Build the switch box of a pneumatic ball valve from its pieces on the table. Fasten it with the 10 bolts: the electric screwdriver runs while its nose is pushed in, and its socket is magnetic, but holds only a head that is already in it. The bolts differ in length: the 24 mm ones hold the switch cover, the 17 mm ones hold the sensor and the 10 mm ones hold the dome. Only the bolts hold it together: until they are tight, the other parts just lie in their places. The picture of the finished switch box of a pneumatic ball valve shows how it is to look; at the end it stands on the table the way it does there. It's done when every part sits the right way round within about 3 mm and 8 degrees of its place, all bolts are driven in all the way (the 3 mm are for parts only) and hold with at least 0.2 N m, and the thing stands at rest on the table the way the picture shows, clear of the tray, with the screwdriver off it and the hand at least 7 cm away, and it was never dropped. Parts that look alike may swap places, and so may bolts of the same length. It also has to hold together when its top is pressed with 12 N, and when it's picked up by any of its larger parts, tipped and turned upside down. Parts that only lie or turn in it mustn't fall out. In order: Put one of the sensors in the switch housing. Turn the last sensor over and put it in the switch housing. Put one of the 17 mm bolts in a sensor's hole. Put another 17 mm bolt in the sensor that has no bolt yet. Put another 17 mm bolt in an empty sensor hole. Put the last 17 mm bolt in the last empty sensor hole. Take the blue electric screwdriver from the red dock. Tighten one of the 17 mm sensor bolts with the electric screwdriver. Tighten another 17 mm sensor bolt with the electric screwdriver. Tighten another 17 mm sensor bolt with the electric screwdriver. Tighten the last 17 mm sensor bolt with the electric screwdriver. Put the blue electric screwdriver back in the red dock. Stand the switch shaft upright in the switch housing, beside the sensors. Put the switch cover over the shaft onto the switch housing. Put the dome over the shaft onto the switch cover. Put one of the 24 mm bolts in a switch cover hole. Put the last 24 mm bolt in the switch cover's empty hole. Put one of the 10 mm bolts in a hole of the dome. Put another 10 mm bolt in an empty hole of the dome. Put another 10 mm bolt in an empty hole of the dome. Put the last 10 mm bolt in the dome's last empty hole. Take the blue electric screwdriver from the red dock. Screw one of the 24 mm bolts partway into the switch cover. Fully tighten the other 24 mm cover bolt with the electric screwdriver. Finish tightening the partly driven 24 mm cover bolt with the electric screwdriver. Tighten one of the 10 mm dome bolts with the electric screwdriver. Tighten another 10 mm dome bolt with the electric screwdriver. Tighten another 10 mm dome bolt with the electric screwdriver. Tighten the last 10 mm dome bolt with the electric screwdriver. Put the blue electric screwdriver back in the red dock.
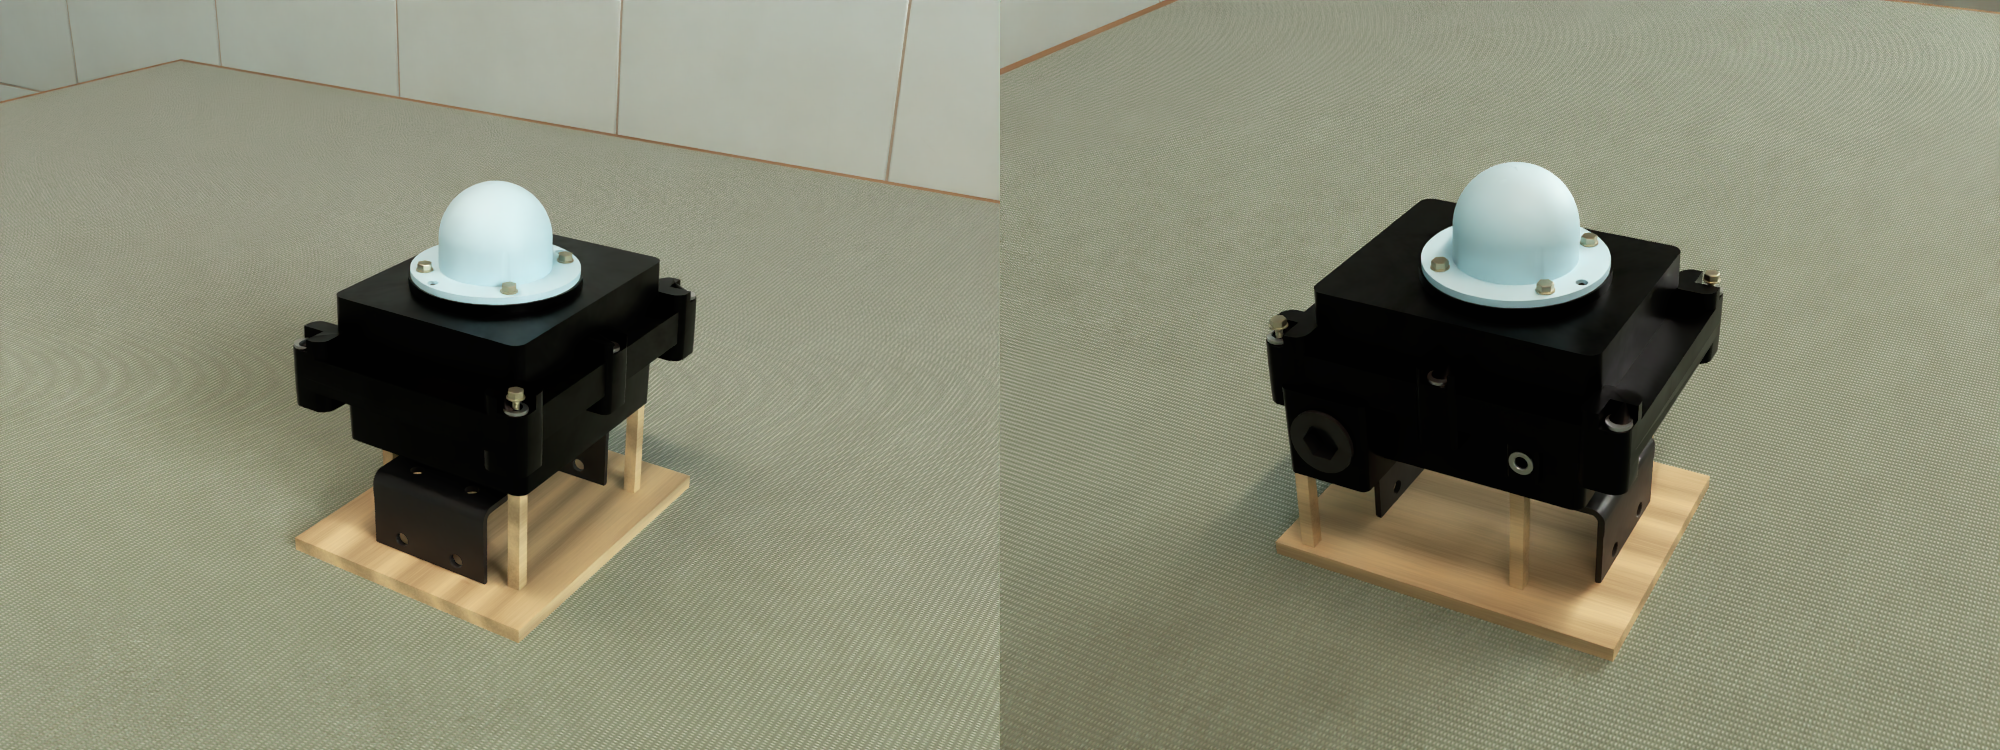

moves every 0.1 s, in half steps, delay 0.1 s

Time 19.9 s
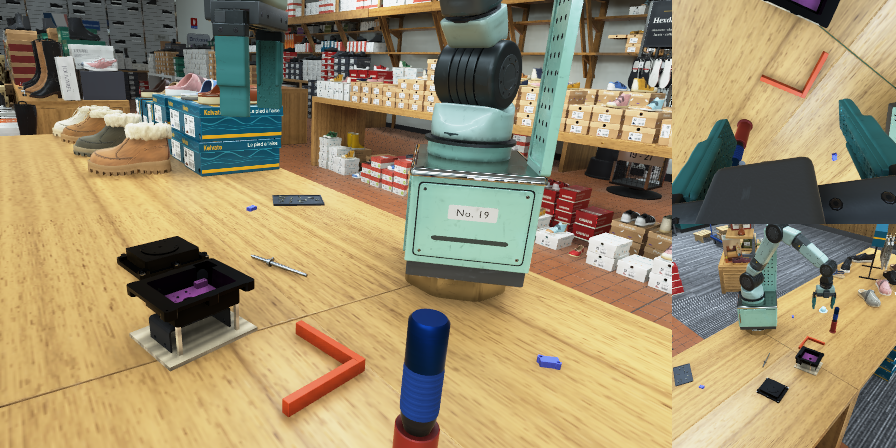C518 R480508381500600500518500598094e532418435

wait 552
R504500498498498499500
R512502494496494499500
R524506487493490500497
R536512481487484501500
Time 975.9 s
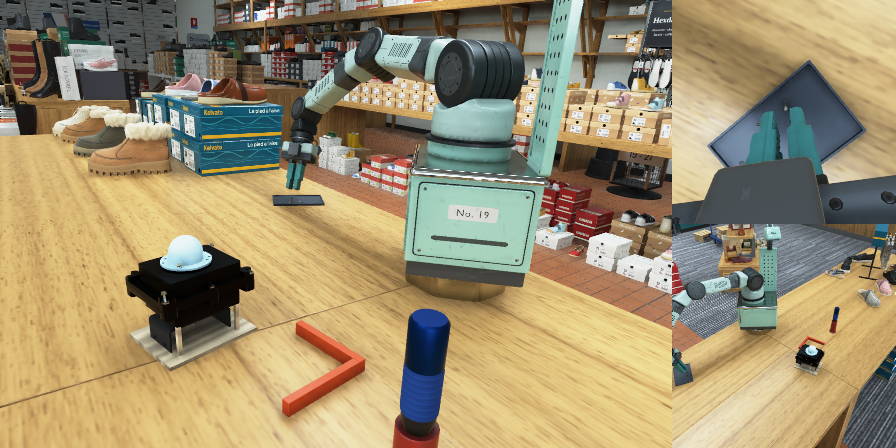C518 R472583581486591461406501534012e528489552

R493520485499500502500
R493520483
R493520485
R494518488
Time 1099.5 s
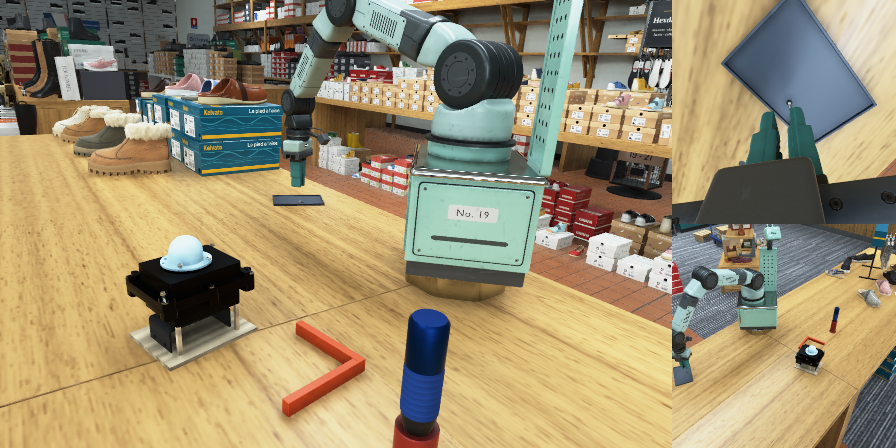C518 R477580580501600499537500593012e510463534

hold
hold
hold
hold
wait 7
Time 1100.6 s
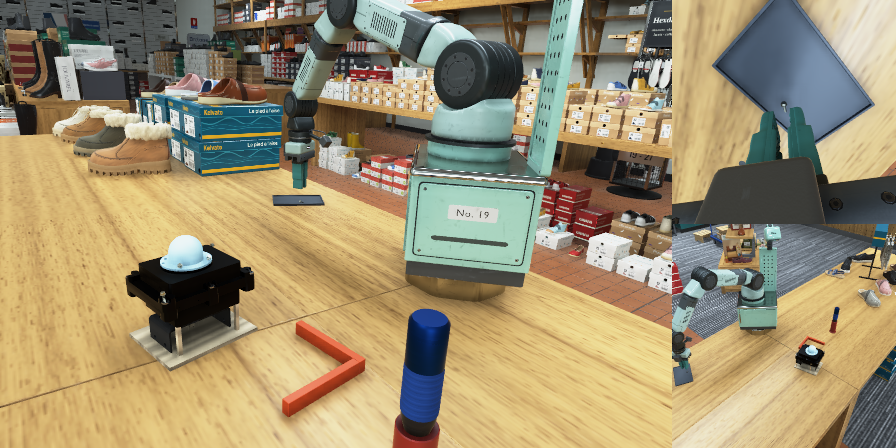C518 R478581581500600500538500592012e510464534

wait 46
R500502500
R500504500
R497508500
R494514501
R494520501
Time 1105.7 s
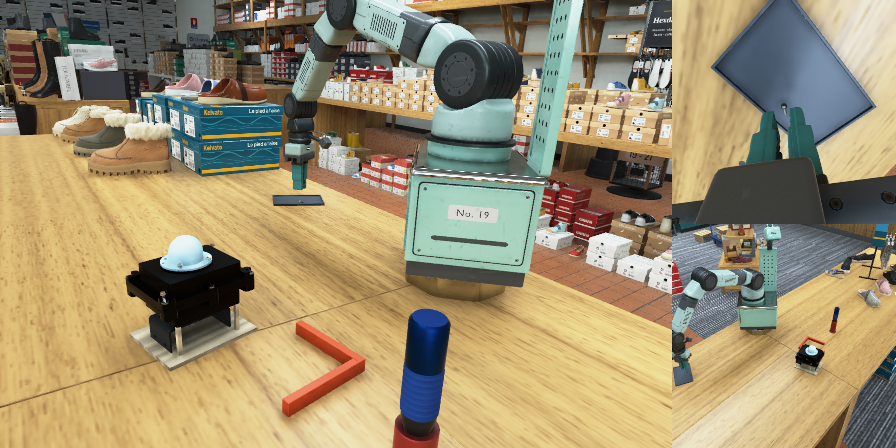C518 R477582581500600500538500592012e510464534

R493526503
R493528503
R494526501
R494522501
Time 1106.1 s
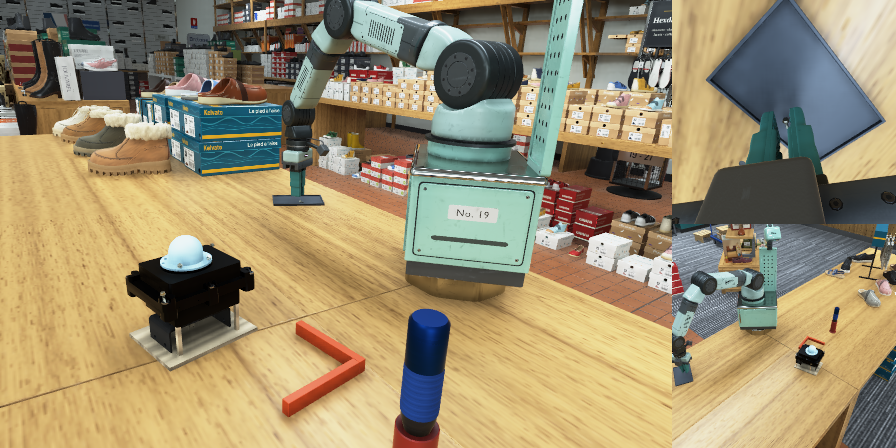C518 R476587581500600500538500592012e509469535

R496518502
R497516500
R500510500
R500506500
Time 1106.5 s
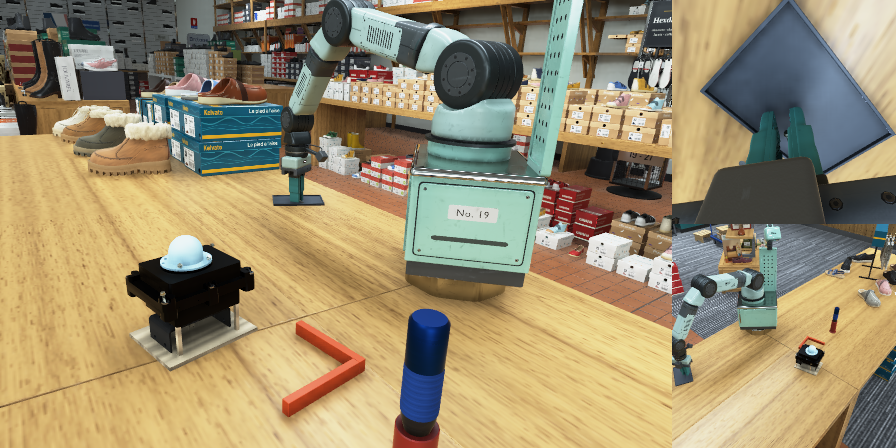C518 R475591581500600500538500592012e508473536

hold
R500502500
R500502500
R500502500500500500497
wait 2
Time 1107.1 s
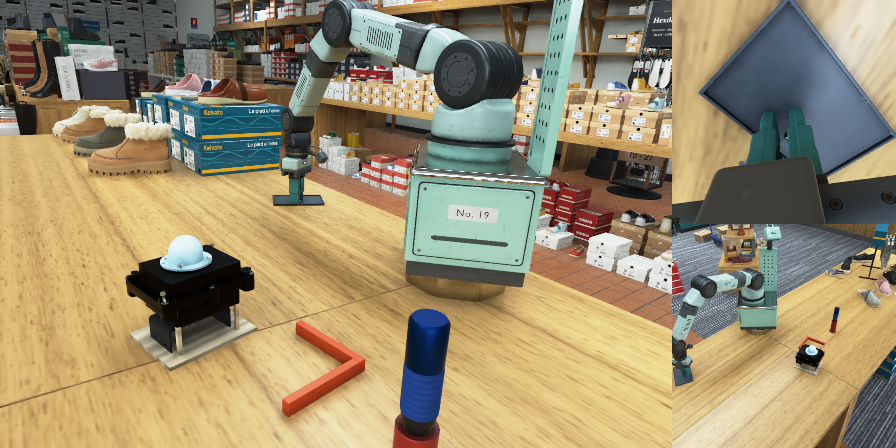C518 R475592581500600500538500592012e508474536

R500502500500500500497
hold
hold
R498500499
R498498499
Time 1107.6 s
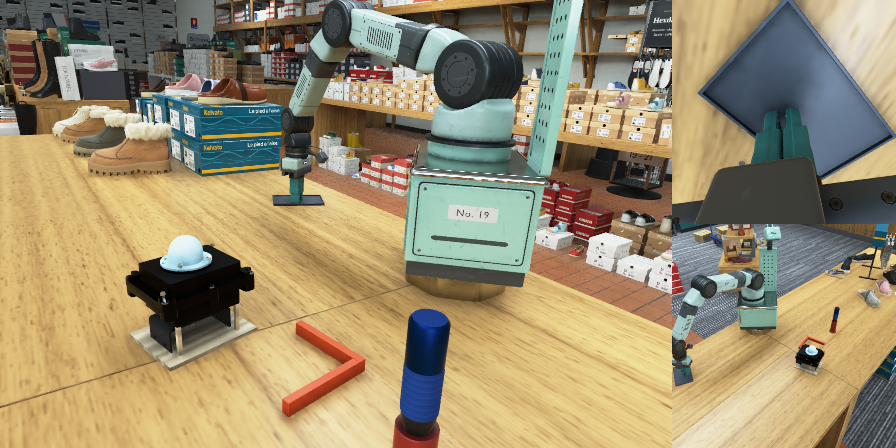C518 R475592582500600500539500592006e508474536

R500492500500498500500
R502488501500496500500
R500486503500490500500
R500488503500482500500
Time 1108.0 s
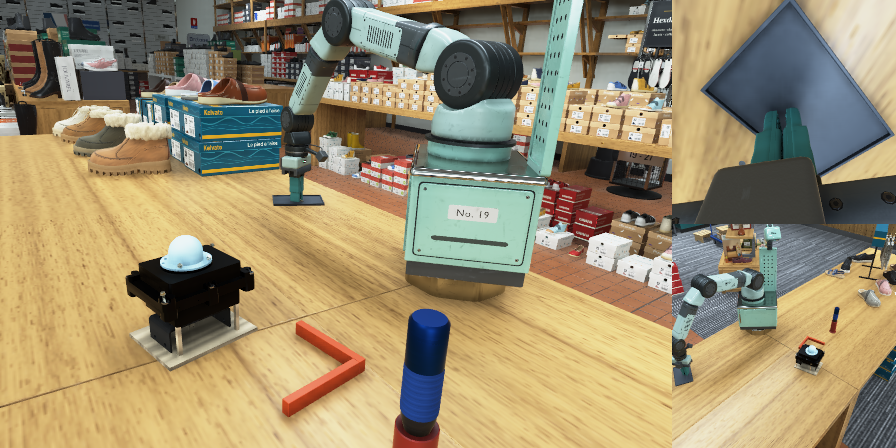C518 R475591581500600500537500593006e508473536

R500490503500476500500
R502496501500470500500
R500498503500466500500
R502500501500466500500
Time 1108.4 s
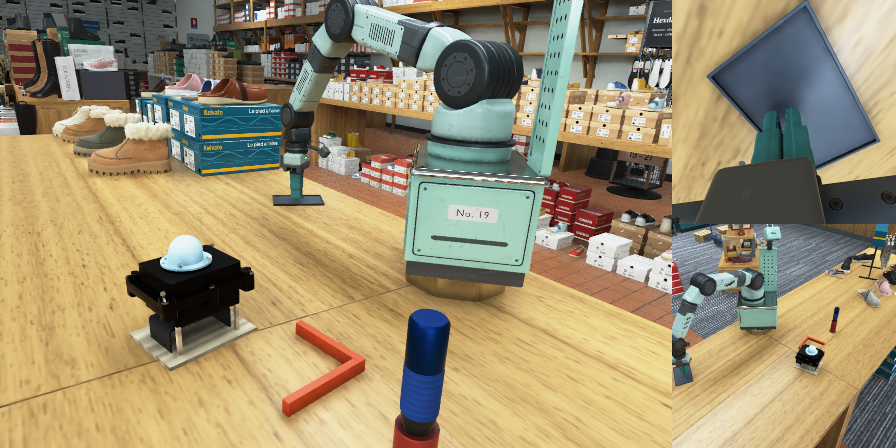C518 R475589582500600500524500597006e510471537

R500500500500466500500
R500500500500464500500
R500500503500464500500
R500500503500466500500
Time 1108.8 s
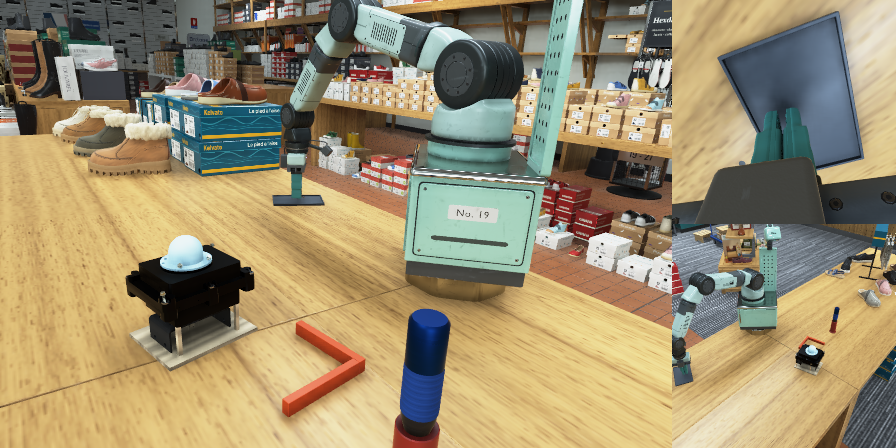C518 R475589582500600500495500600006e512471538

R500500500500466500500
R500500500500464500500
R500500500500464500500
R499500502500466500500
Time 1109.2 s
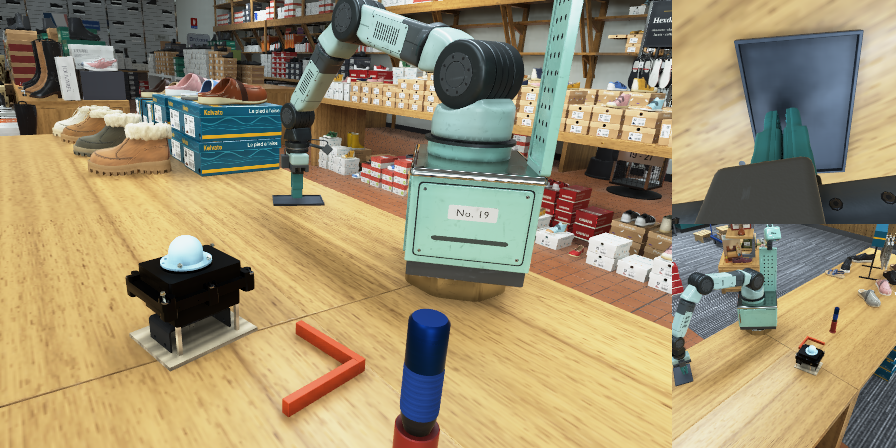C518 R475589582500600500469500595006e514472540

R500502500500468500500
R502502501500470500500
R502504501500476500500
R500508503500482500500
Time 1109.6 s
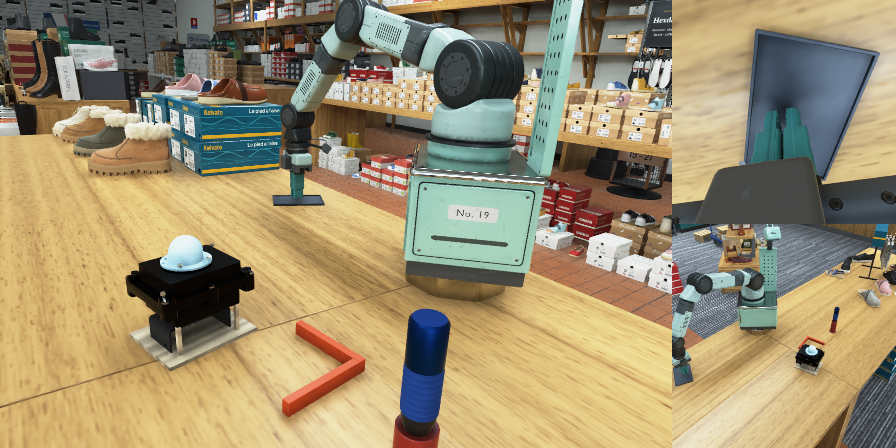C518 R476589583500600500448500585006e515472541

R500510500500490500500
R498512499500496500500
R498510499
R500508500
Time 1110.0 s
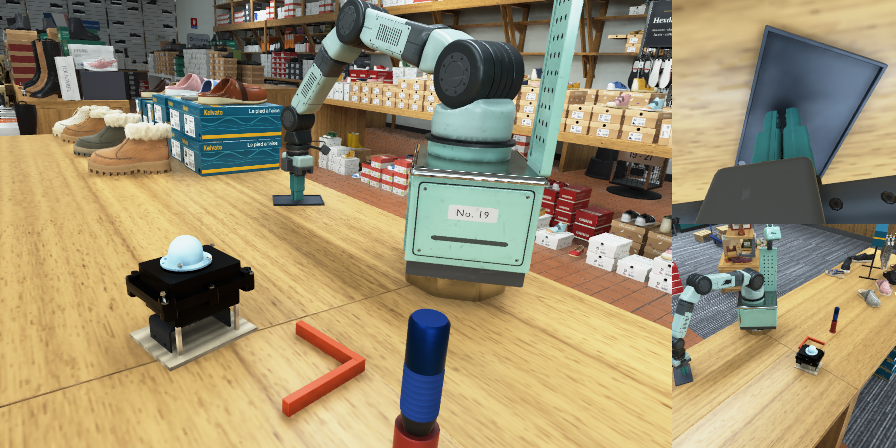C518 R476591583500600500440500580006e516474542

R500504500
hold
R500500500500500500507
hold
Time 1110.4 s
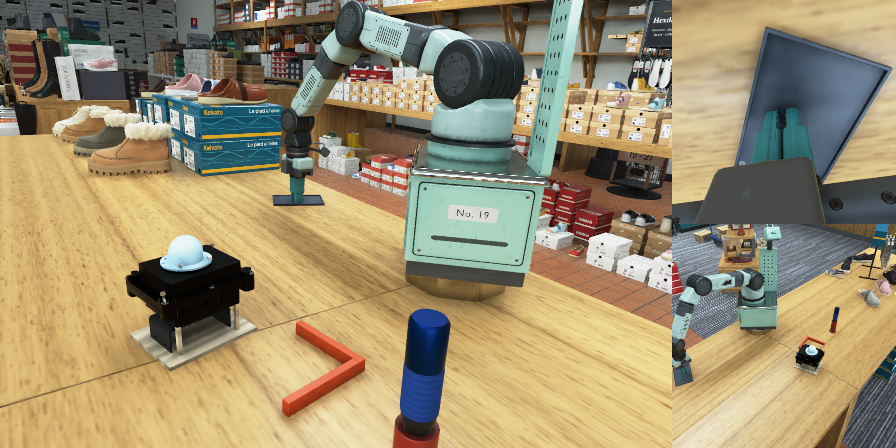C518 R476592583500600500440500580006e515475542

hold
hold
hold
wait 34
R500496500
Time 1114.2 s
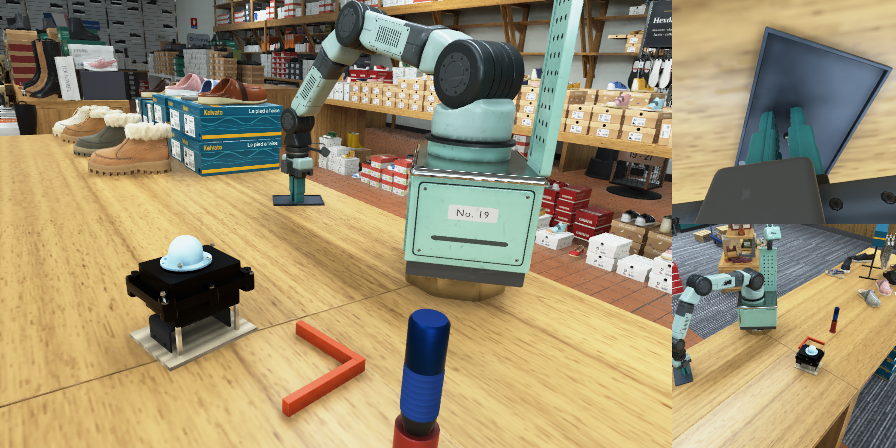C518 R476592583500600500440500580013e516475542

R500490500
R500478500
R500466500500500500505
R500454500
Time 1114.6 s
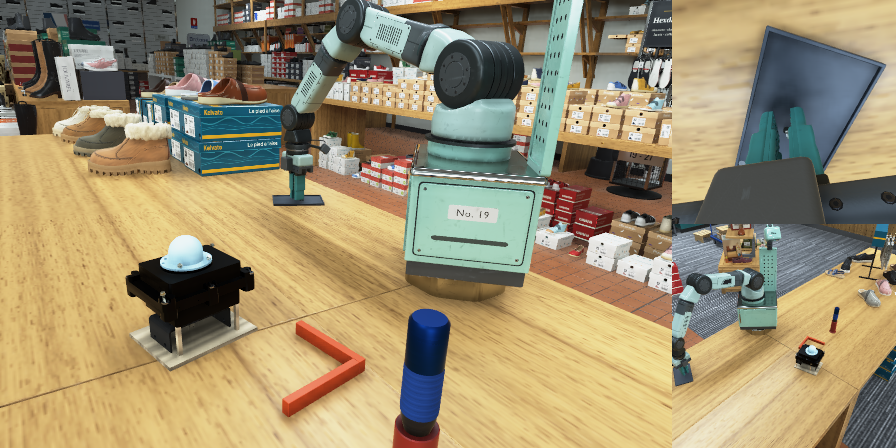C518 R476589583500600500440500580013e516473542

R500452500
R502462501
R502476501
R500488500
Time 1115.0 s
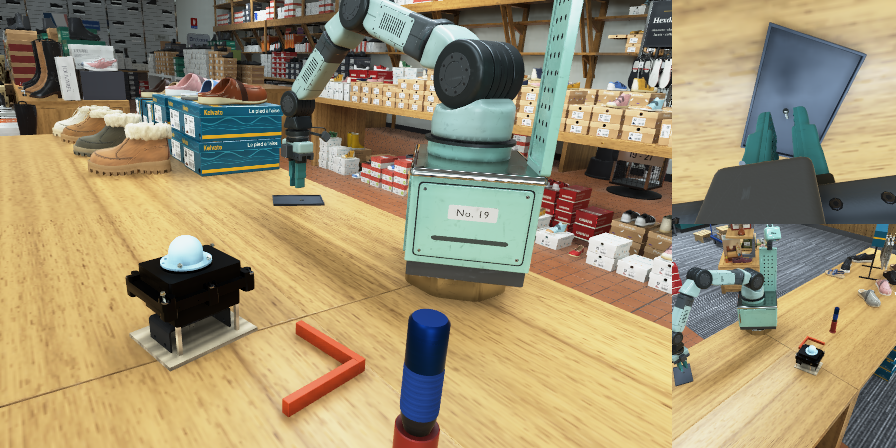C518 R476581583500600500440500580018e518466540

hold
R500500500500500500503
hold
hold
R500500500500500500497
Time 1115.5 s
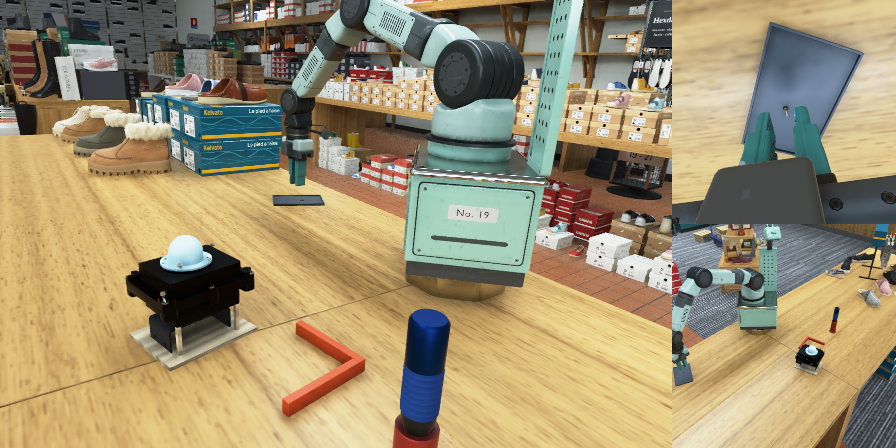C518 R476579583500600500440500580021e518465540

hold
hold
hold
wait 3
R500500500500500500503
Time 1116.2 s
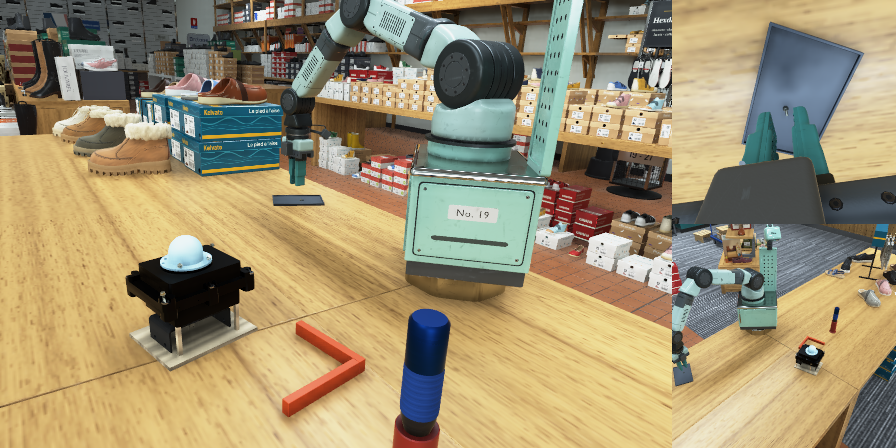C518 R476579583500600500440500580018e518465540

hold
R500500500500500500497
hold
R500500500500502500500
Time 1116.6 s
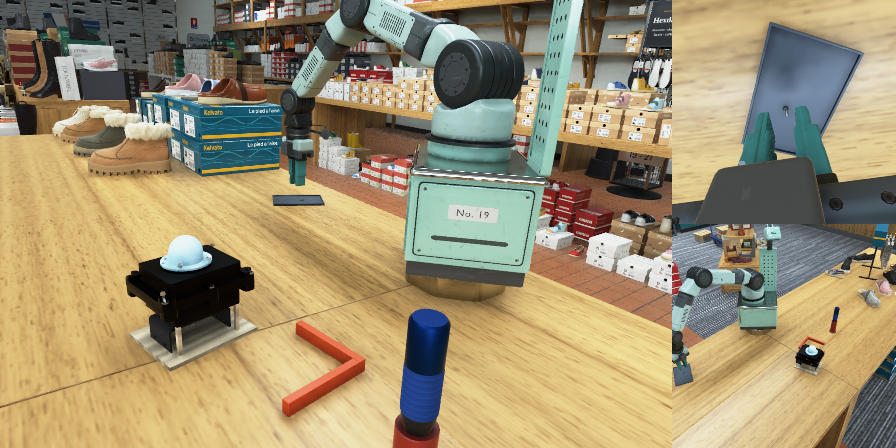C518 R476579583500600500440500580018e518465540

R501502498501508498500
R501502498501512498500
R500502500501516498500e500502500
R500500500501522498500
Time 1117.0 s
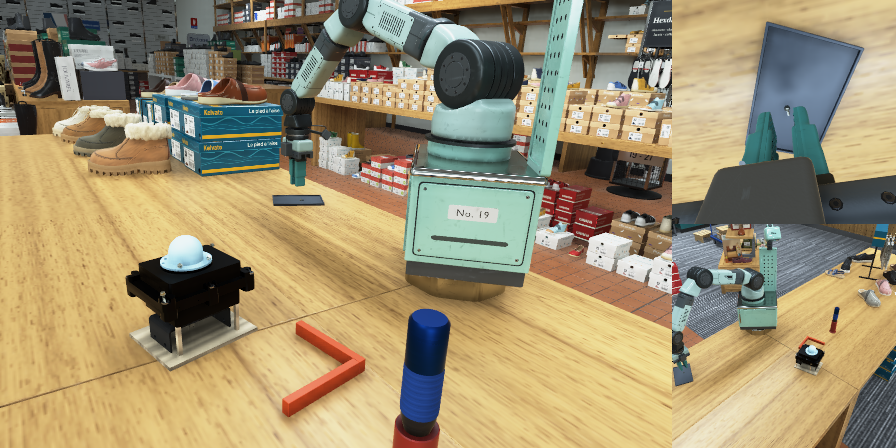C518 R476579583501600500445500584018e517465540

R500502497500526497503e497502500
R500502497502530497500
R501502498502534497500e496502499
R500502497502538497497e499504502
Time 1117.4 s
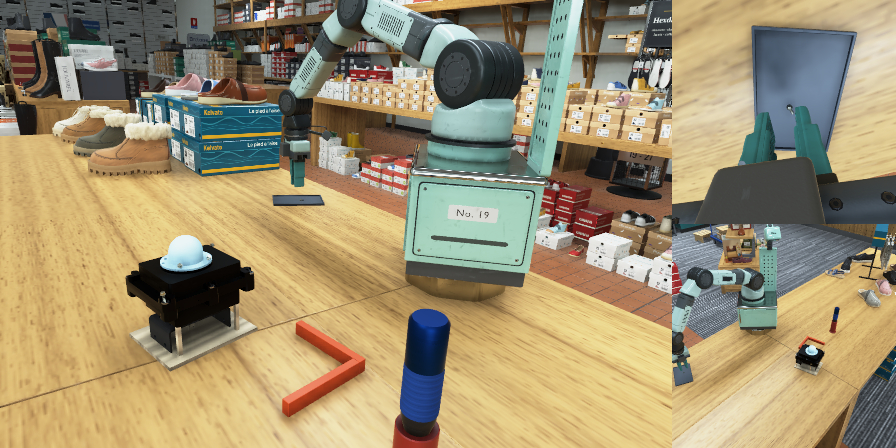C518 R476580582503600501464500593021e516465539

R503502500503542495500e497504500
R500502497505546496500e492504497
R501502498505550496500e492504497
R501504498506552495500e492504497
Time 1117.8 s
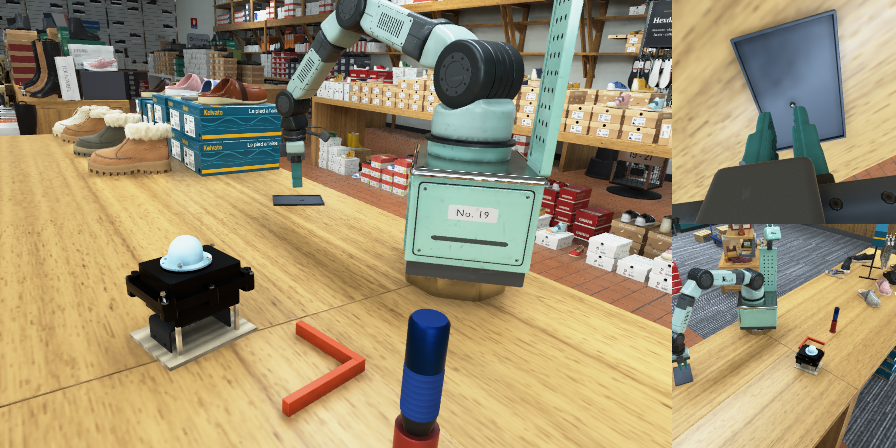C518 R476580582506600502495498600018e516466539

R501504498508554496500e492504497
R501502498510556497500e492504497
R501502498510558497503e491504496
R501502498510560497500e491504496
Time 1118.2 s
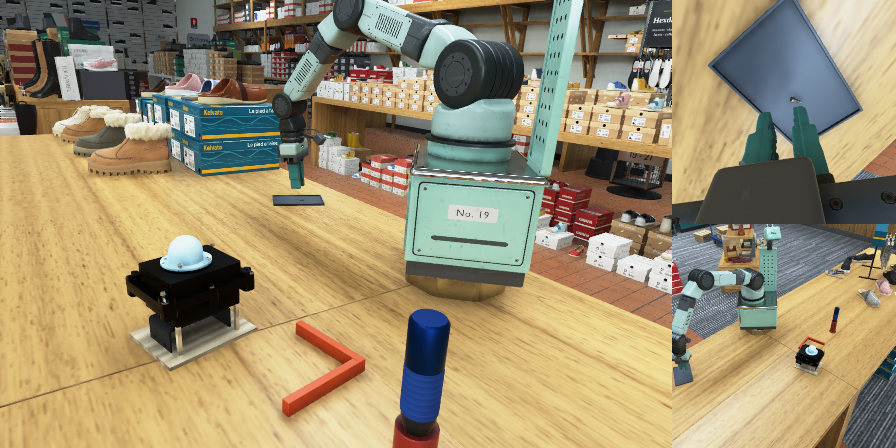C518 R476581582511599505529493595018e514467538

R500502500512562496500e491504496
R500502500514562498497e491504496
R500502500514562498500e491504496
R502502501516564499500e491504496
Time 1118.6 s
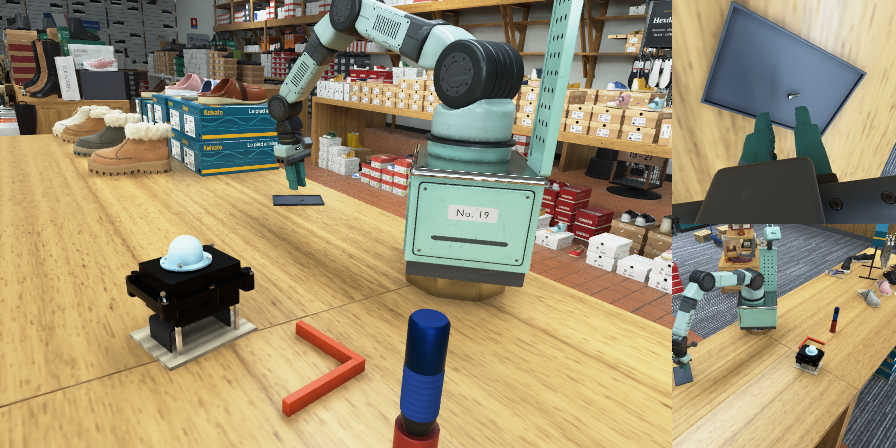C518 R476581582516598508571483568019e512468537

R500500500517564500500e491504496
R500500500517562500500e492504494
R500502500516562502500e491504496
R502502501518560503500e491504496
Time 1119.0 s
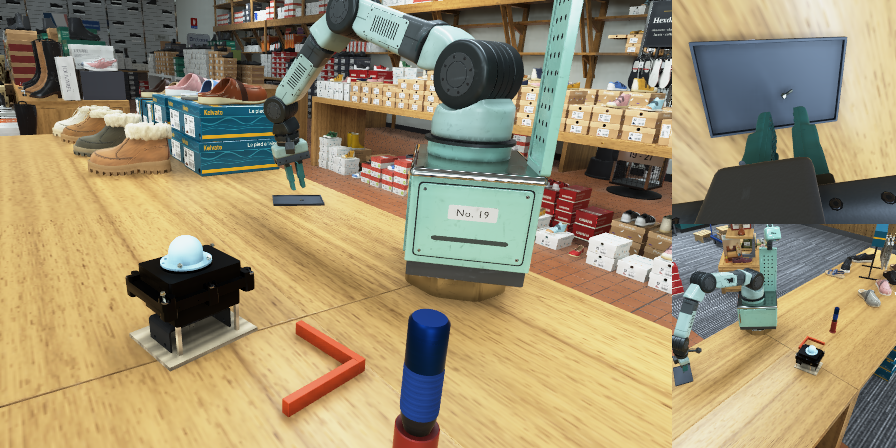C518 R476581582521597511594477526018e510468536

R499500502519556501503e493504495
R499500502519556501500e493504495
R499500502518554503500e493504495
R499500502517550504497e493502495
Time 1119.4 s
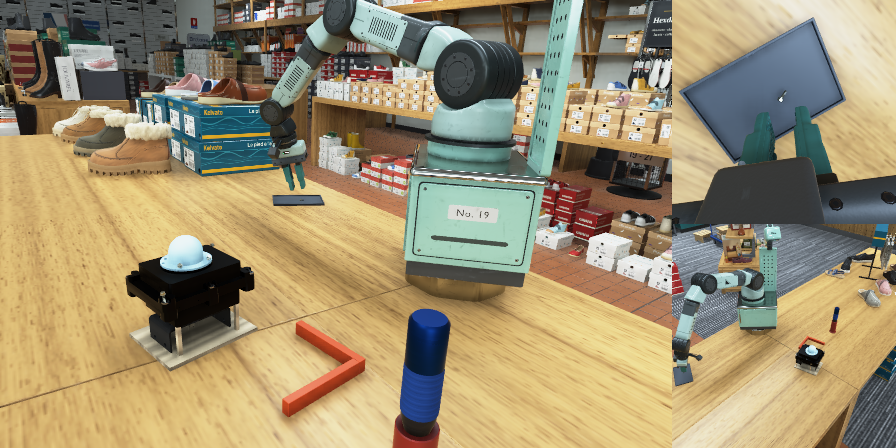C518 R476581582525596515596478483021e509470535

R499498502518548506500e493502495
R499498502519546504500e493502495
R499498502517540504500
R499500502515536503500e495504497
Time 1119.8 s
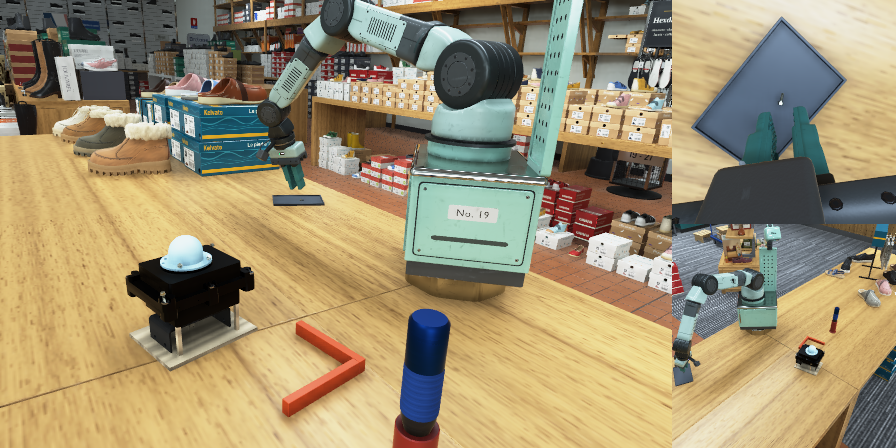C518 R476581582527594519585486449018e507470534

R499500502514534505500
R500500503512530504500e497504498
R499498502510526503503
R499500502510522503500e498502499
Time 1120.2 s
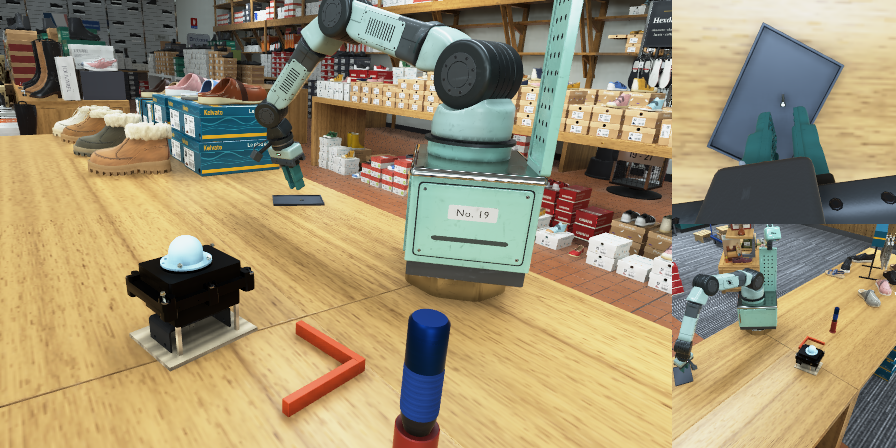C518 R476581583529593521570494429018e506470534

R500500500508518503497
R500500500506512502500
R499500502504508501500
R500500500502504501500
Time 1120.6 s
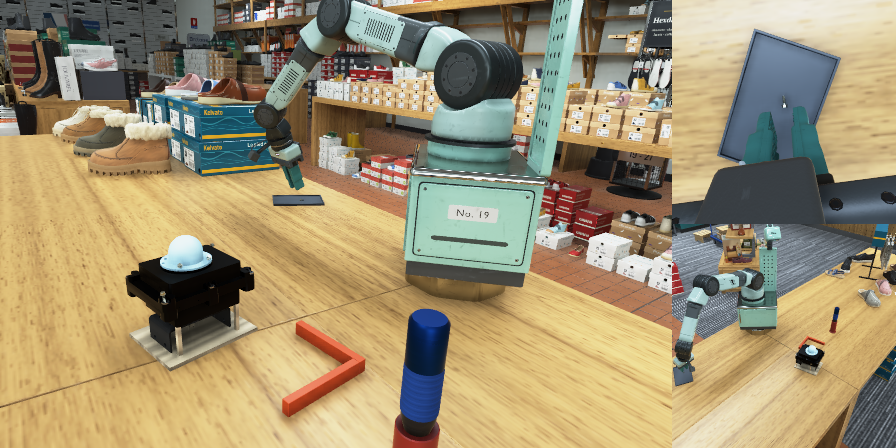C518 R476581583530593523561499421018e505471533

hold
hold
hold
R500500500500500500503
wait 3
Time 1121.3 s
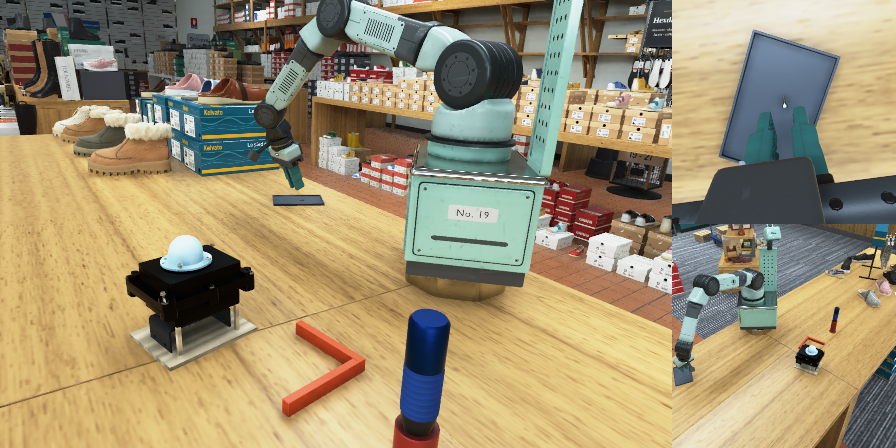C518 R476581583530593522560500420019e505471533

R500500500500500500497
hold
hold
hold
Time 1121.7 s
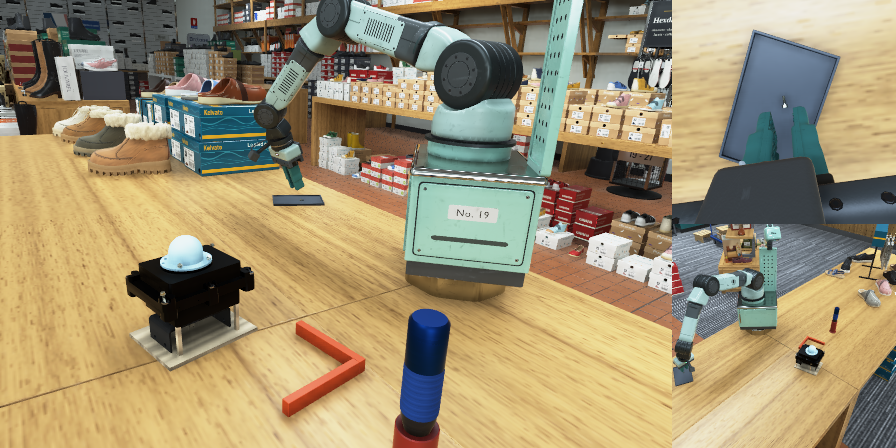C518 R476581583530593522560500420018e505471533

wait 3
R500500500500500500503
hold
hold
R500500500500500500497
hold
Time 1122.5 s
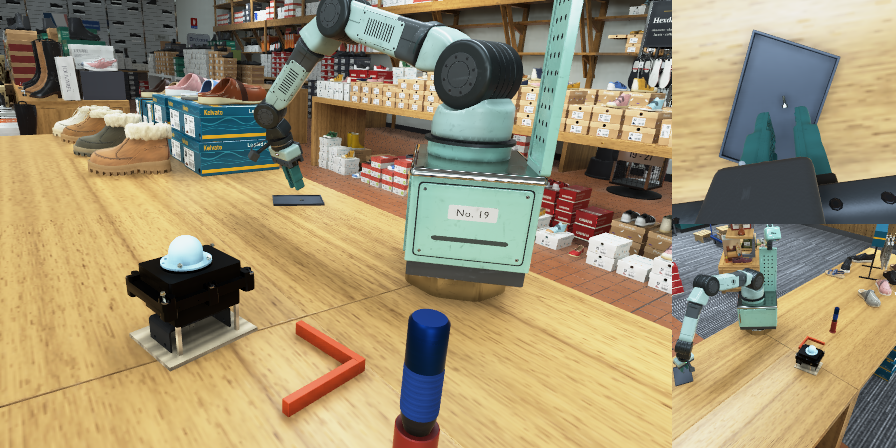C518 R476581583530593522560500420021e505471533

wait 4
R500500500500500500503
hold
hold
R500500500500500500497
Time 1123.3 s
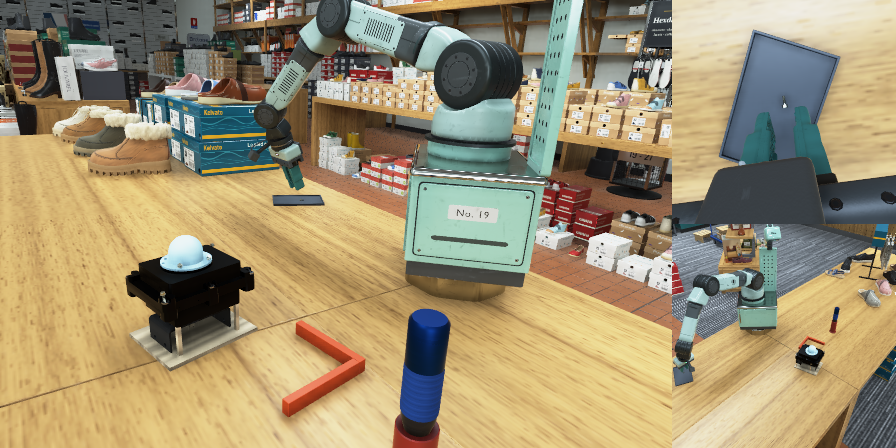C518 R476581583530593522560500420021e505471533

hold
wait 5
R500500500500500500503
hold
hold
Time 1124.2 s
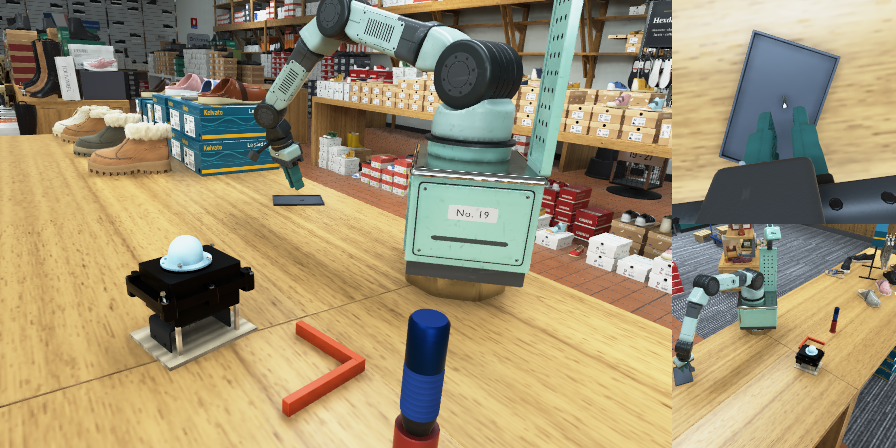C518 R476581583530593522560500420018e505471533

R500500500500500500497
hold
hold
hold
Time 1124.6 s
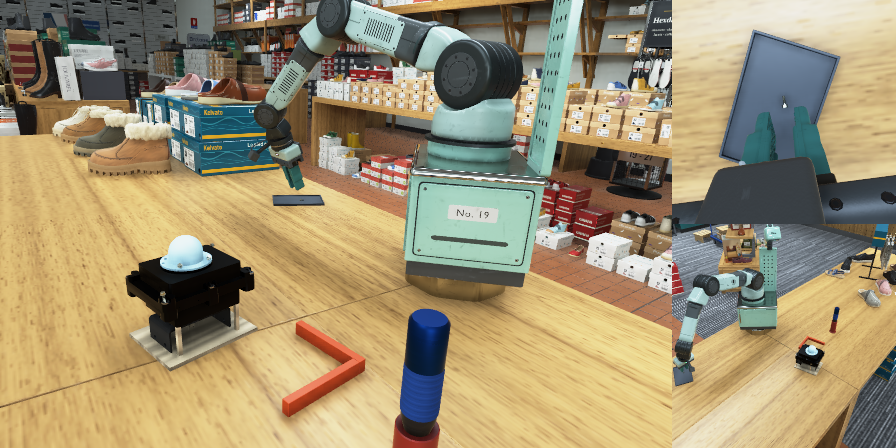C518 R476581583530593522560500420018e505471533

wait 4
R500500500500500500503
hold
hold
R500500500500500500497
hold
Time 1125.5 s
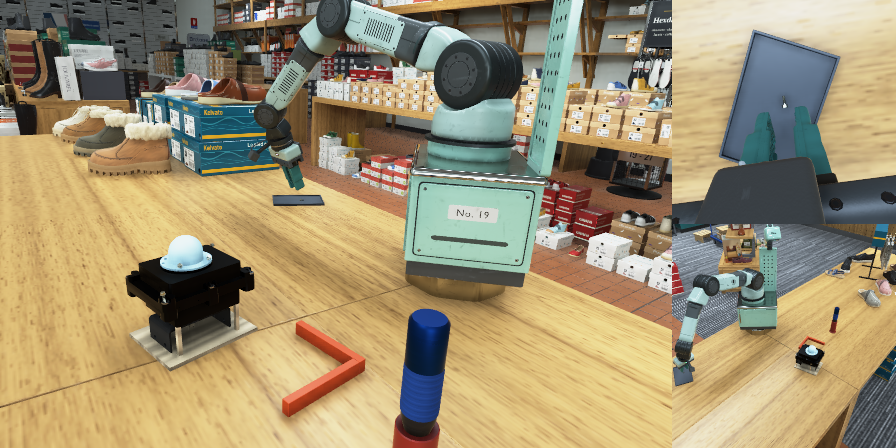C518 R476581583530593522560500420021e505471533

hold
hold
R500500500501500498500
R500502500503500495500
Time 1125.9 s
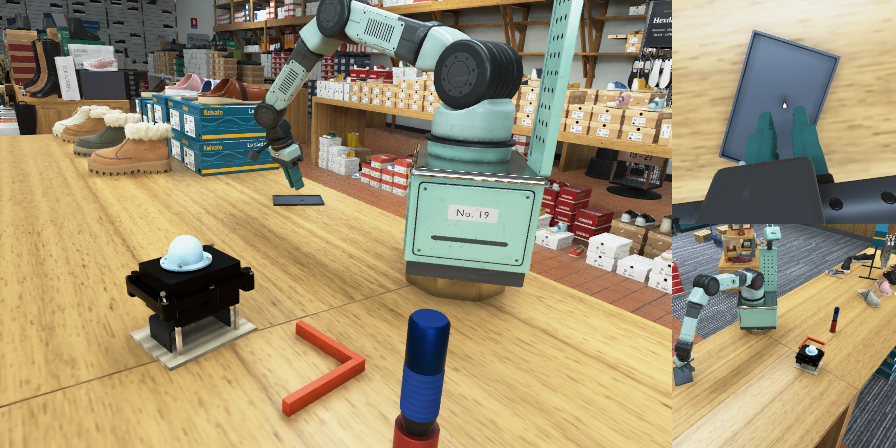C518 R476581583530593522560500420018e505471533

R502504501506500492500
R503506502509502487503
R507510505514502480500
R507512505517502476500
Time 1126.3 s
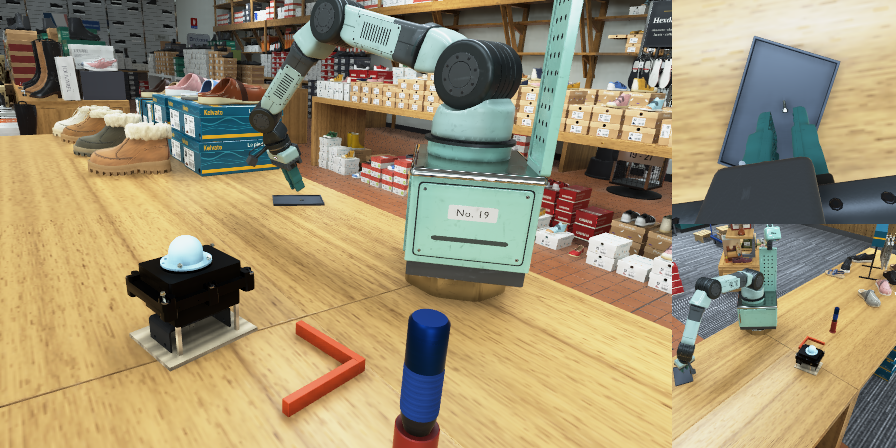C518 R476582583537589527560500420018e502473531

R508512506520502472497
R507512505520500472500e464556475
R507512505519500474500
R507512505516502477500
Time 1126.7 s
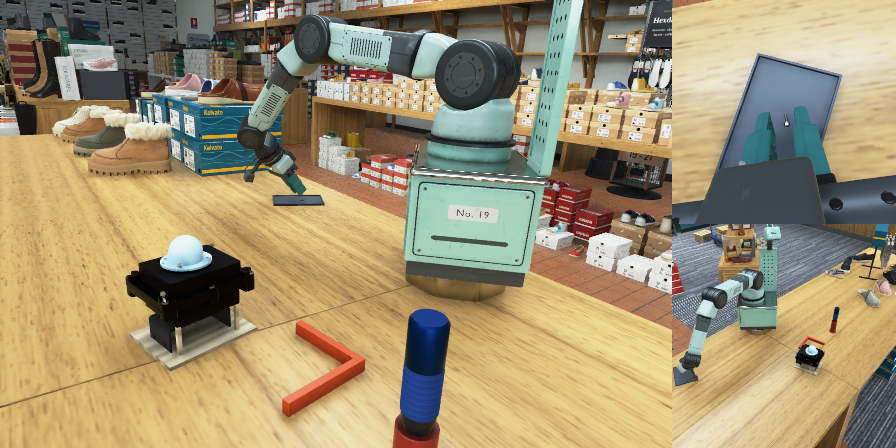C518 R478585584554575538559499419018e494483525

R507512505514502480500
R505512503509500487500
R503512502
R502508501504500498500
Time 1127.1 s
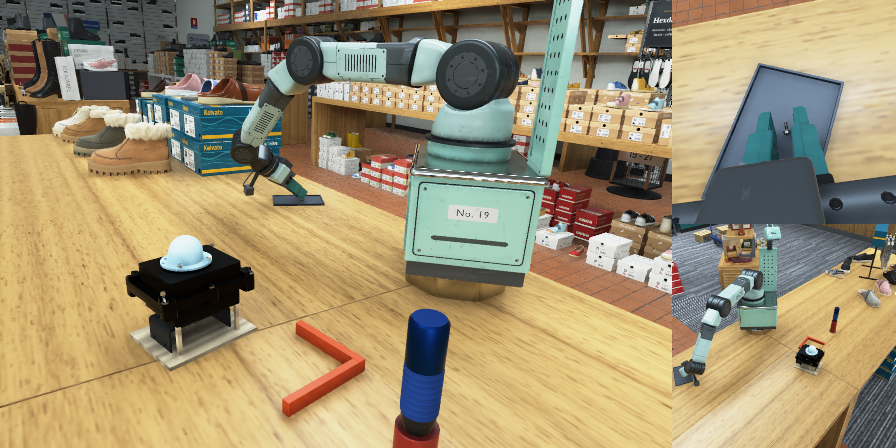C518 R479587585562565544558499419018e490494522

R502506501503500500503
R502502501500500500500
R502500501
R500500500500500500497
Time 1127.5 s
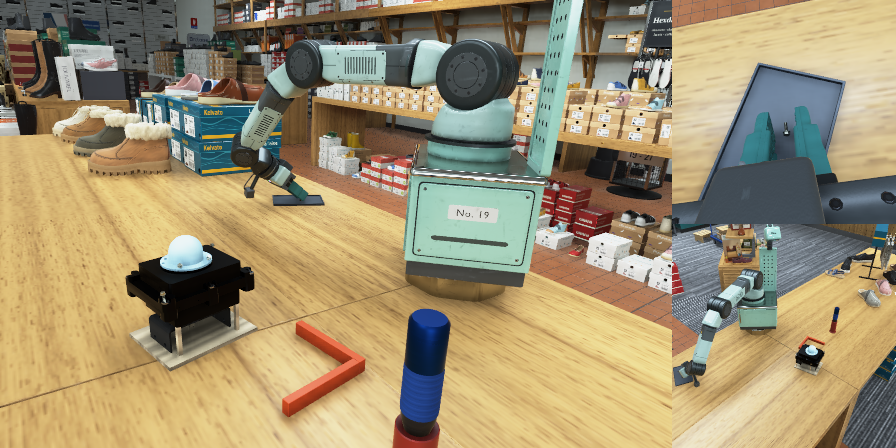C518 R480588585563564544558500418021e489495521

hold
hold
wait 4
R500500500500500500503
hold
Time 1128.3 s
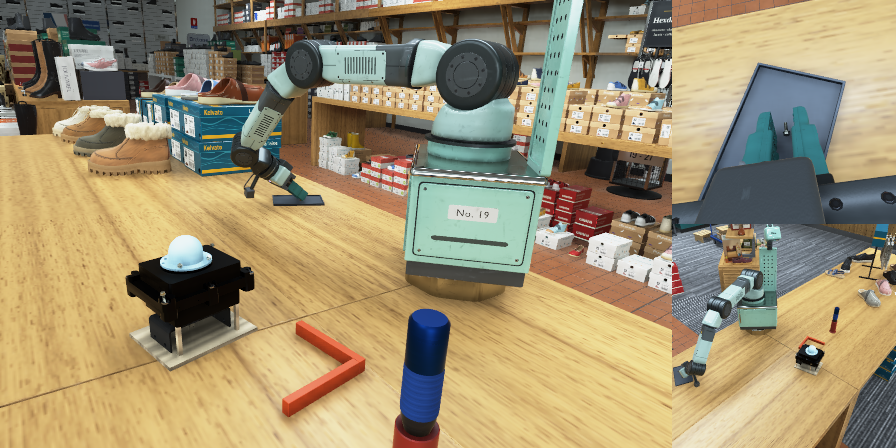C518 R479588585563564545558500419018e489495521

hold
R500500500500500500497
hold
hold
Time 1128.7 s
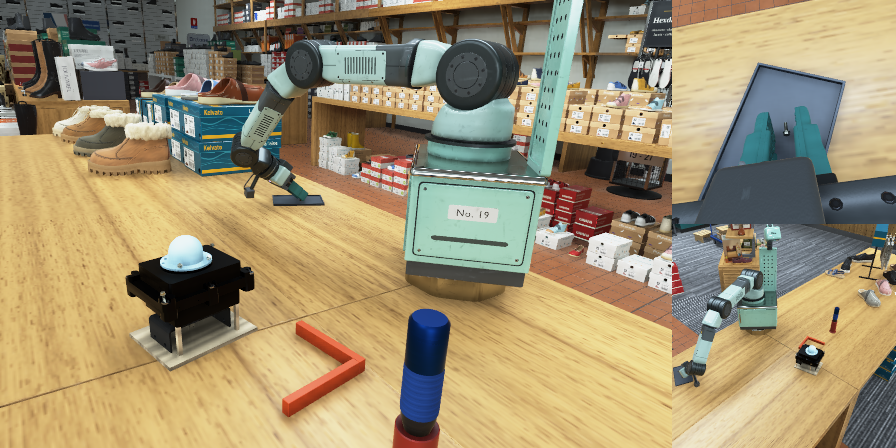C518 R479588585563564545558500419018e489495521

hold
hold
hold
R500500500500500500503
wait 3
R500500500500500500497
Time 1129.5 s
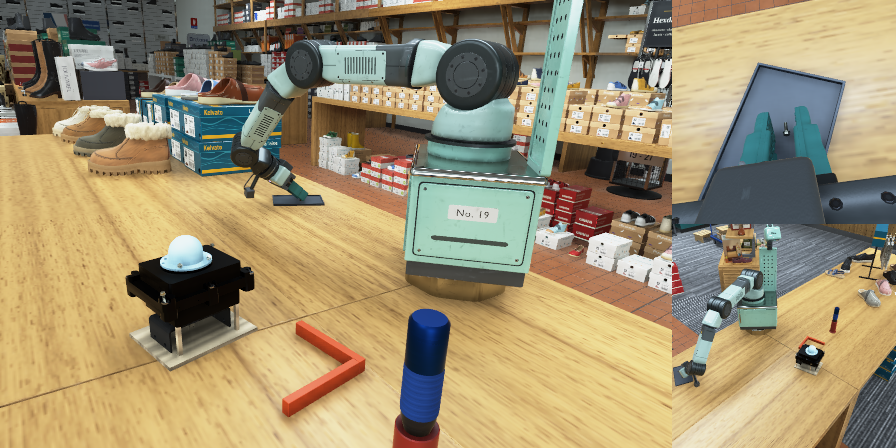C518 R479588585563564545558500419021e489495521

hold
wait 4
R500500500500500500503
hold
R500500500500500500497
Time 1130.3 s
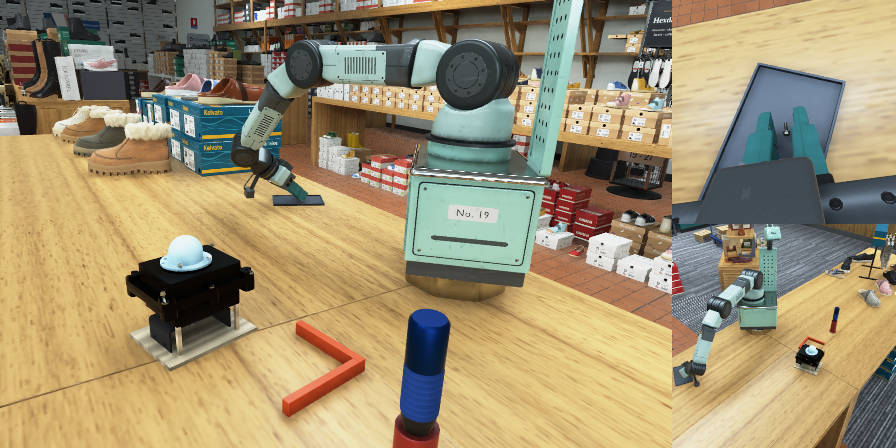C518 R479588585563564545558500419018e489495521

hold
hold
hold
hold
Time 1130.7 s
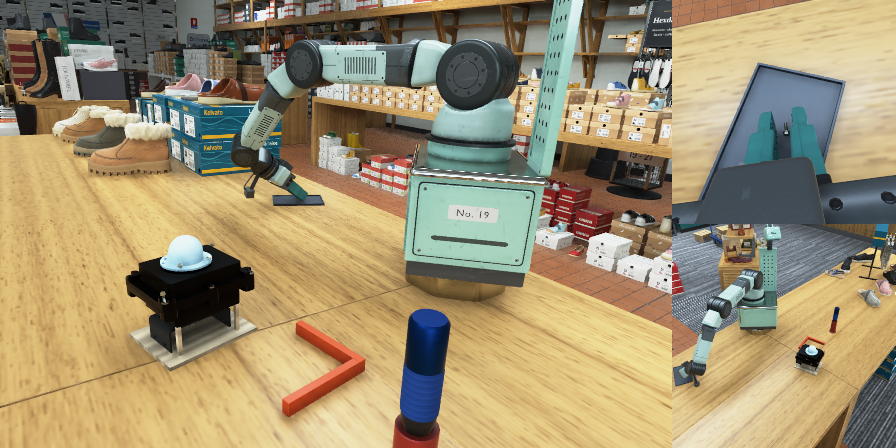C518 R479588585563564545558500419016e489495521

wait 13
R500502500
hold
R502504501
R502506501
R502506501
